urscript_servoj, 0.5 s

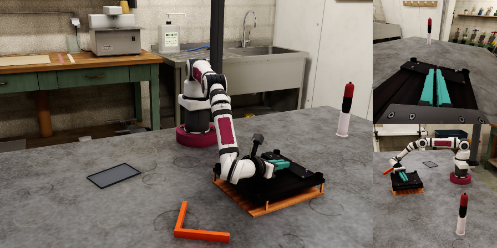R joints 15 83 49 9 130 -7, 438 89 73, -31 92 -25, 95 32 0, 6. Camera 1182 -538 537, -87 36 -34, 38 92 0
servoj([0.2558, 1.4506, 0.8467, 0.1608, 2.2763, -0.1256])
rq_move(236)

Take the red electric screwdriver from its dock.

rq_move(188)
